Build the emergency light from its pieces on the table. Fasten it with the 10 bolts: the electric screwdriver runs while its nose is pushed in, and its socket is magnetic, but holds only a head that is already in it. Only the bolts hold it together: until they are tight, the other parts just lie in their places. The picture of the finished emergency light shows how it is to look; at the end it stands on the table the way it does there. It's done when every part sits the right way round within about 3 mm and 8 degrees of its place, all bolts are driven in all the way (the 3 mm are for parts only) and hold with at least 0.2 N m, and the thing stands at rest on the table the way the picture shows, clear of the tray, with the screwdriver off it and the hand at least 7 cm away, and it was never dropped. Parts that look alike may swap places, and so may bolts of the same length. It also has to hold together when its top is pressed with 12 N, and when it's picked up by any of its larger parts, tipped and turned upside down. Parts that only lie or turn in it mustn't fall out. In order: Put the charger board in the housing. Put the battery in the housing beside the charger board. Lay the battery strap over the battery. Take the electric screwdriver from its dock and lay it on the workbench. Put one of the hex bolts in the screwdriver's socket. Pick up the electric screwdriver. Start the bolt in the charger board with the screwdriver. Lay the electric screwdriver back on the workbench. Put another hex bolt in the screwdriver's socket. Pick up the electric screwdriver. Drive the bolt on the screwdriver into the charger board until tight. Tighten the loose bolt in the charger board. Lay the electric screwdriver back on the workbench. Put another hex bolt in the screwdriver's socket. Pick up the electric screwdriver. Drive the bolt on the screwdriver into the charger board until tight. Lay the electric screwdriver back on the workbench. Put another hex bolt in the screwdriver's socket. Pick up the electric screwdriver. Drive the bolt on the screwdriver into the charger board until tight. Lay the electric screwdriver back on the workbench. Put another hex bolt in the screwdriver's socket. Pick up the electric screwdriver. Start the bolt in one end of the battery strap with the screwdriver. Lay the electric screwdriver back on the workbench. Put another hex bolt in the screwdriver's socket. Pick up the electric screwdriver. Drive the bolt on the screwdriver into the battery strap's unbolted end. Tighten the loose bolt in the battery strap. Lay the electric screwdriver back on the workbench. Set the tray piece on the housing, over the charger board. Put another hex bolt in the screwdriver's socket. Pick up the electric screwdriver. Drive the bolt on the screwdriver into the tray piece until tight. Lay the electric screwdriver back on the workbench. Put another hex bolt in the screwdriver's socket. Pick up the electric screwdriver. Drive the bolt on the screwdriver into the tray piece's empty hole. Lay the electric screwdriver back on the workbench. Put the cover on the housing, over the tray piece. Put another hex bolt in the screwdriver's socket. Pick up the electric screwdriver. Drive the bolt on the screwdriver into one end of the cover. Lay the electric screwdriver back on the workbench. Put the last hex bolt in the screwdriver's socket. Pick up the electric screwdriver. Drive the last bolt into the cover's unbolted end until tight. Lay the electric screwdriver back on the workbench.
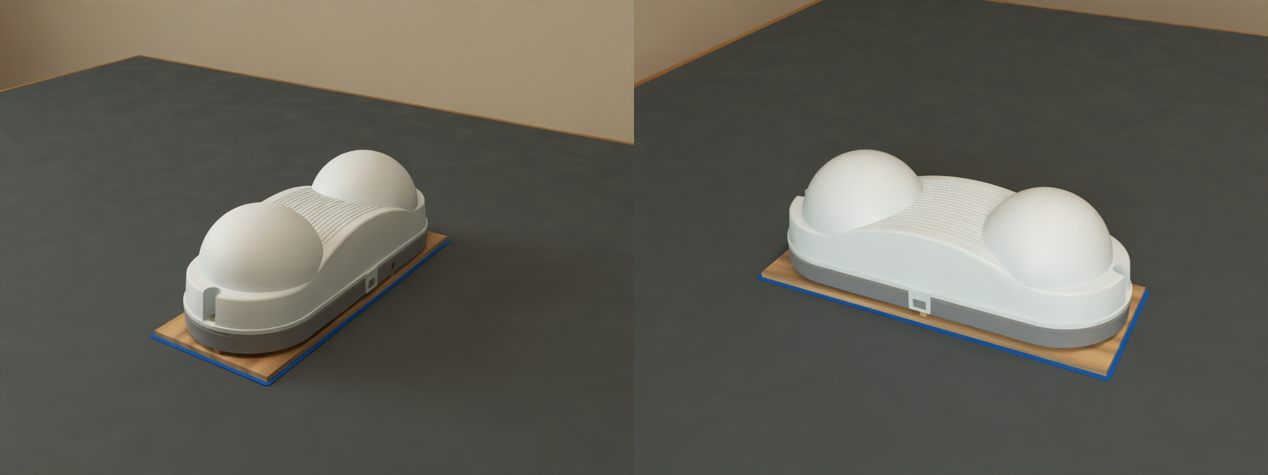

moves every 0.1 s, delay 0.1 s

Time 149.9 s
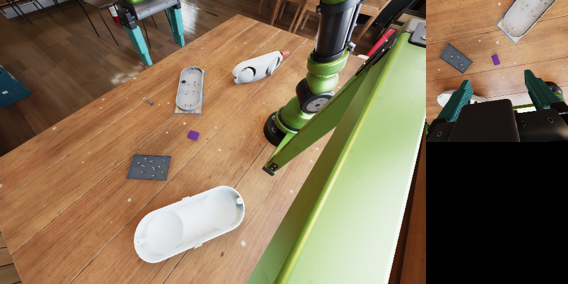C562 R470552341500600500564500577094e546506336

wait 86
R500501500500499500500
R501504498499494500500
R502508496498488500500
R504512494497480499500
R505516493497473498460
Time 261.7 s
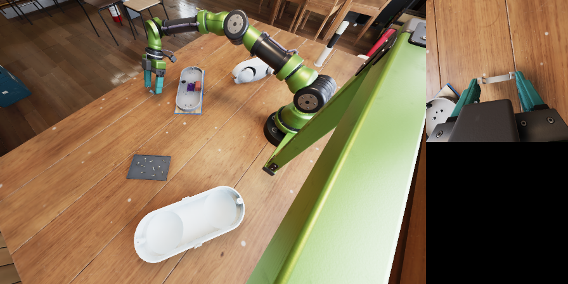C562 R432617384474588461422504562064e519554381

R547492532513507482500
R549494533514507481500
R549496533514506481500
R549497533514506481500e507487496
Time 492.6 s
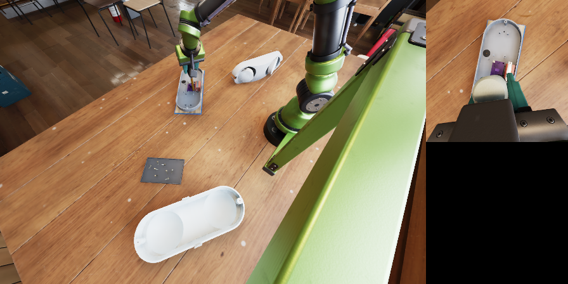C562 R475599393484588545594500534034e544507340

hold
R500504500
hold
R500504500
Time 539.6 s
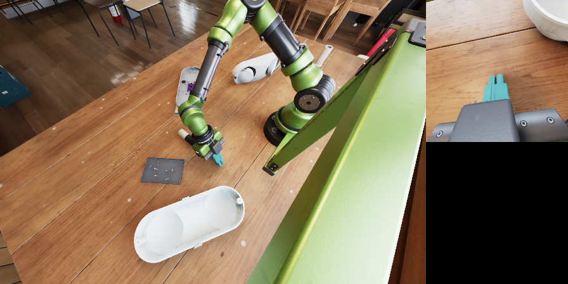C562 R506627296538587468435500424002e521536368

hold
R501500499
hold
hold
hold
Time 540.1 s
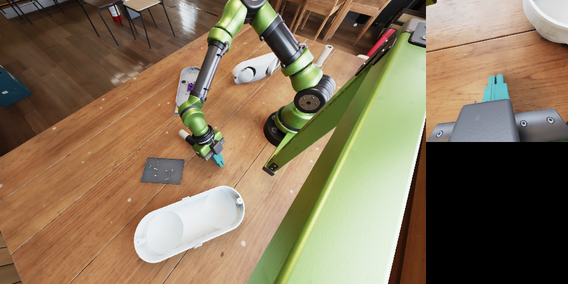C562 R507627295539586468435500424002e521536369

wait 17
R500500500500500500518
hold
hold
hold
hold
hold
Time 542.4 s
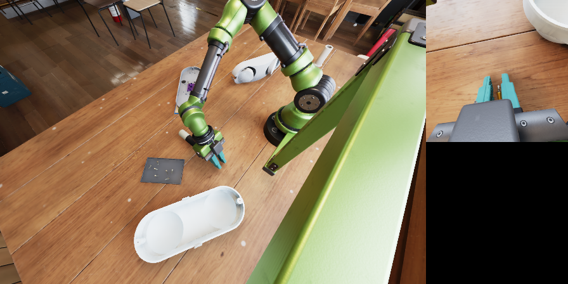C562 R507627295539586468435500424020e521536369

hold
hold
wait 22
R500499500
R499496501
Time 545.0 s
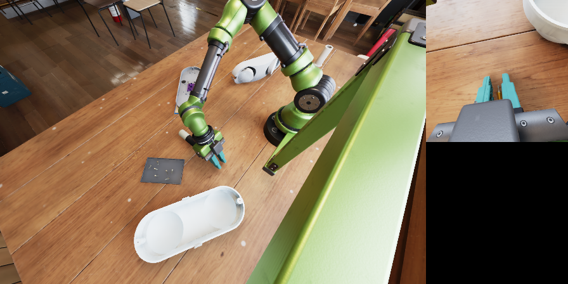C562 R507627295539586468435500424020e521536369

R498493502
R495488504500501499500
R492483506501502499500
R491481508503506496500
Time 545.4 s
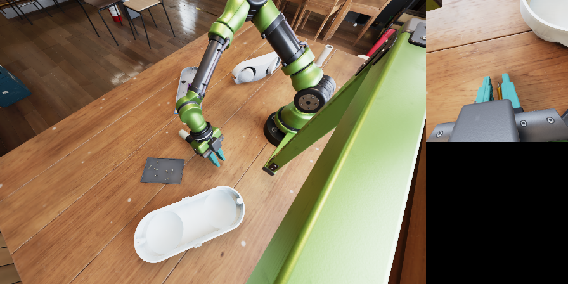C562 R505623296539586467435501424020e523534369

R491481508505510493500
R492483508507515489500
R492485509510520486530
R491488509512523484500e497499494
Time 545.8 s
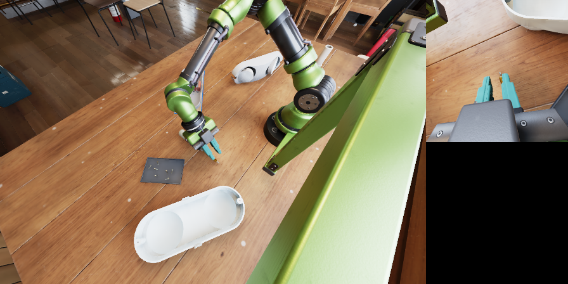C562 R501615300544584467423516439020e525531368

R492490509513524483500
R492492509513524482500
R491493509514523482500
R491495508515523483500
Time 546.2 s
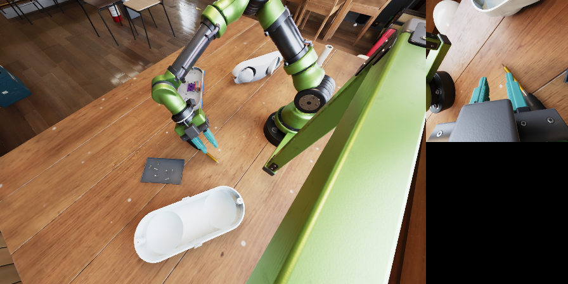C562 R497610304553577465415547476039e524530365

R491496508515523483500
R491497508515523482500
R490498508515522482500
R490499508516522483500
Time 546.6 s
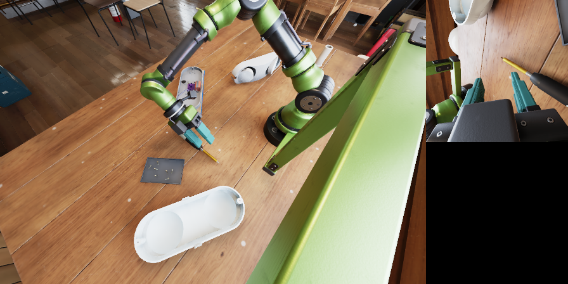C562 R493609308561570463431570518050e520532361

R491500508516522483500
R491501508516521482500
R490502509517521482500
R490503508517521482500
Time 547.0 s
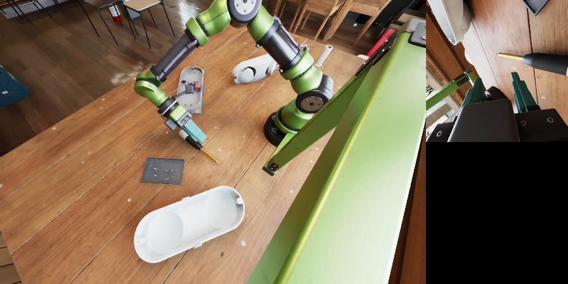C562 R489609312566562458464575555050e516535359

R490505508517521482500
R490506509518520482500
R489506509518520481500
R489507509518520482500
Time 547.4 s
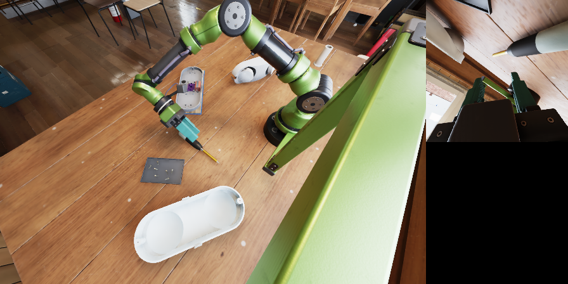C562 R484611316568555453506561579050e512540356

R489510508518520482500
R489512508518519482500
R489512508518518482500
R489513508516517483500
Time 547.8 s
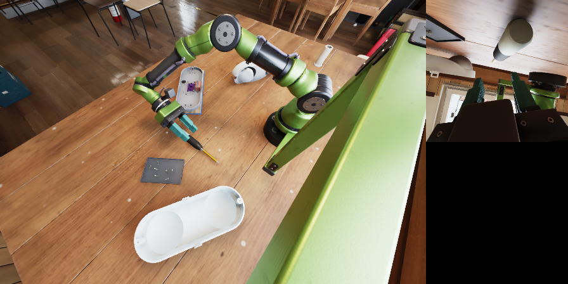C562 R479615319568550447544530585050e508547354

R490514508514515485500
R492512506511511489500
R495509503507507494500
R498505502504504497500
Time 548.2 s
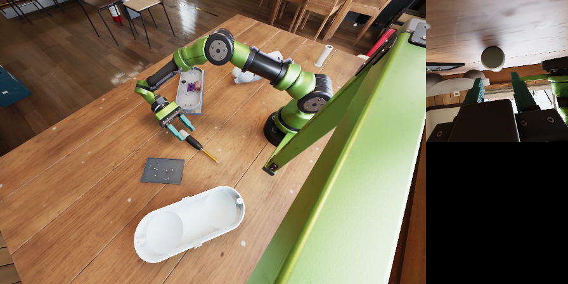C562 R475621322567547442564503577050e505555353

hold
hold
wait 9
R500501499
R502503497
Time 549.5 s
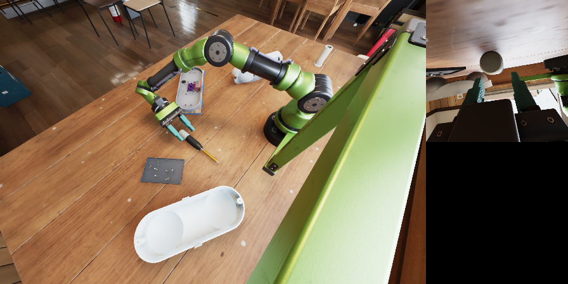C562 R475621323566547442566500575050e504556353

R505506496
R509510493
R511513491
R511512491
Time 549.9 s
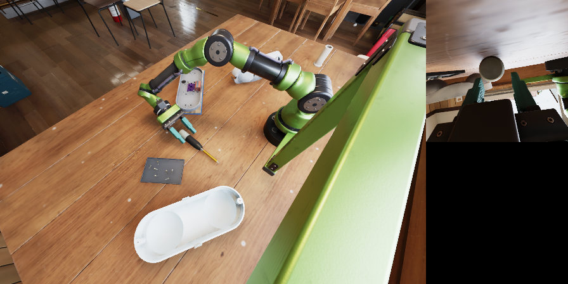C562 R477624321566547442566500575050e504555352

R510509492
R507506494
R505504496
hold
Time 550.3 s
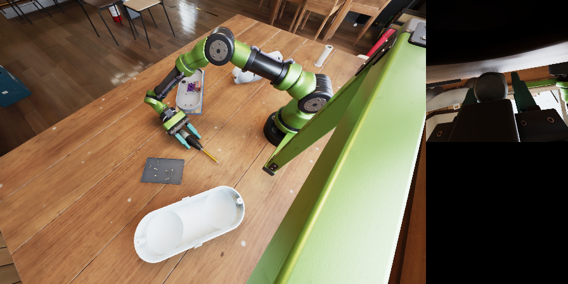C562 R481628317566547442566500575050e505553351

hold
R500500500500500500460
R500500500500500500460
R500500500500500500460
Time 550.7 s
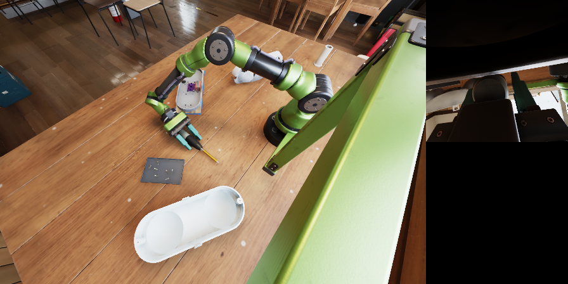C562 R482629317566547442566500575050e505553351

R500500500500500500460
R500500500500500500466
hold
hold
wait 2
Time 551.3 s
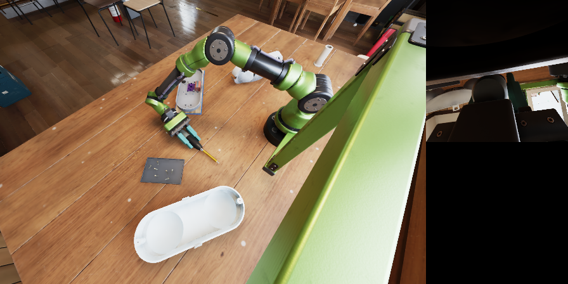C562 R482629317566547442566500575034e505553351

hold
hold
hold
hold
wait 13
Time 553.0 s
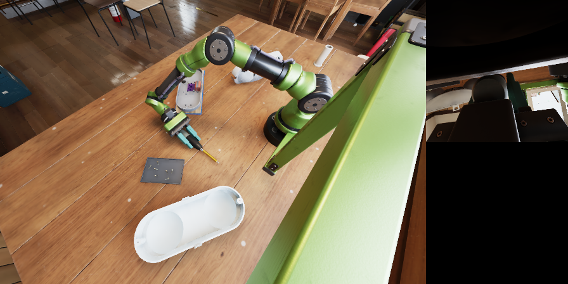C562 R482629317566547442566500575034e505553351

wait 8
R500496500
R500492500
R500485501
R500478502500499501500
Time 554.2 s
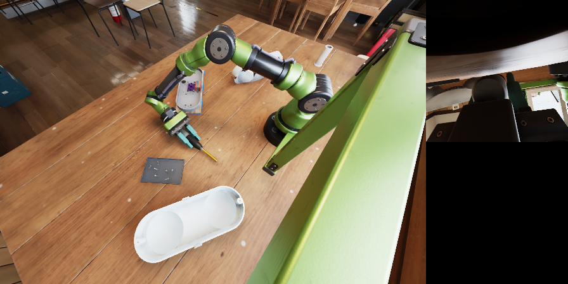C562 R482627317566547442566500575034e505552351

R500472507500498503500
R501470513501497506500
R501470522501494510500
R501472530502492515500
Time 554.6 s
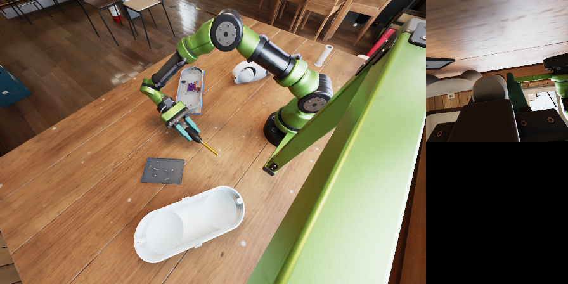C562 R482616320565551444564503577034e509543352

R501476536503491518500
R500480538504489520500
R500482540504489520500
R499483541504489521500
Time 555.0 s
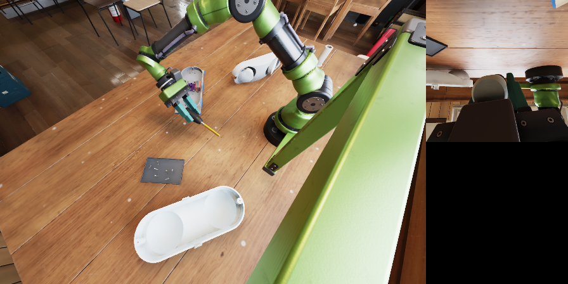C562 R483605335556570456550515586034e520529354

R499484541504489521500
R499485541504489521500
R498486540504489521500
R497486539504489521500
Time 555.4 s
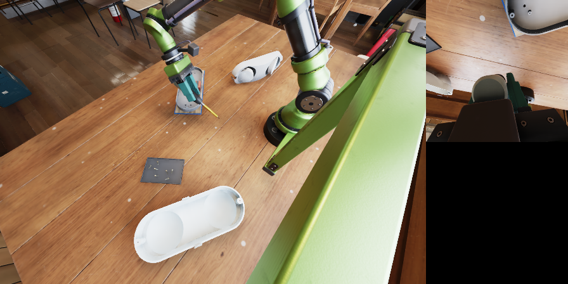C562 R482598354536588469528522593034e532518356

R497487539504489521500
R497488539504489521500
R498488539504489521500
R498488539504489521500
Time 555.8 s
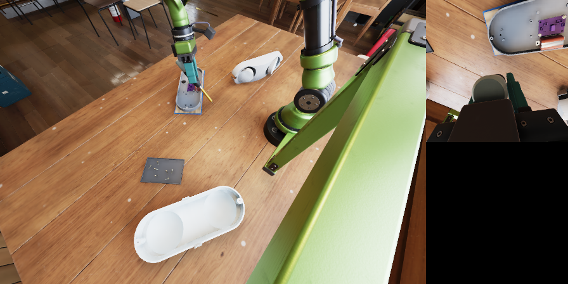C562 R481593371509597478504521598034e544511357

R498488539504489521500
R498490538504489521500
R498493536504490521500
R498496534503491519500
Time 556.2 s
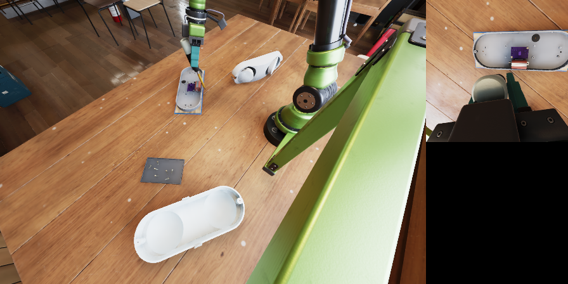C562 R480588389480597484482513597034e554508359

R499500528503492515500
R500505521502494512500
R500506512501496508500
R501505507501498504500
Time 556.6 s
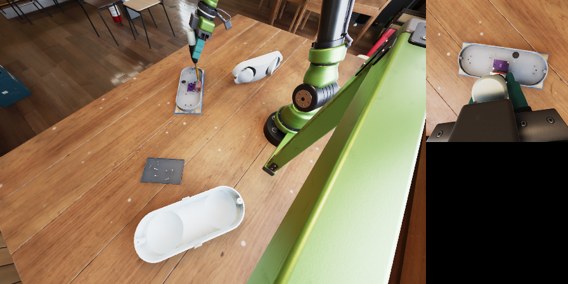C562 R480588401459590484468502595034e559509364

R500503503
hold
R500500500
hold
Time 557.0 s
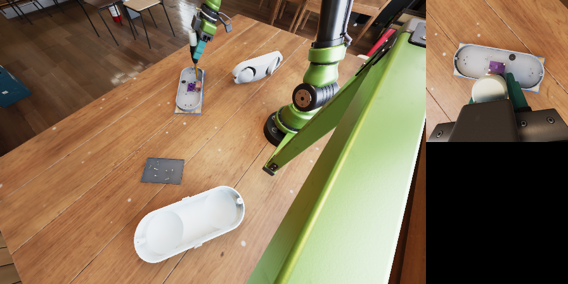C562 R480590403456588484466500594034e559509365

hold
hold
R500499500500500501500
hold
hold
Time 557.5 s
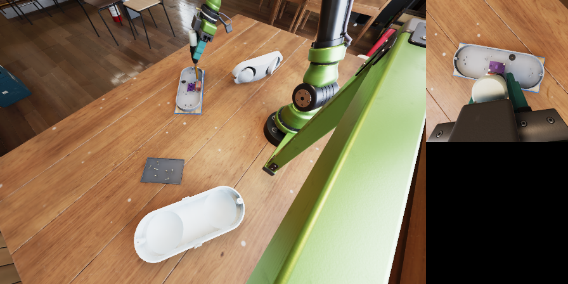C562 R480590403455588484467500594034e559509365

hold
hold
hold
hold
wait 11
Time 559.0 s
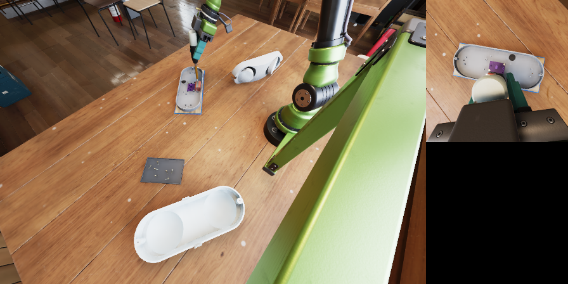C562 R480590403455588484467500594034e560509365

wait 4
R499499500
R496499501
R493501502
R491502502
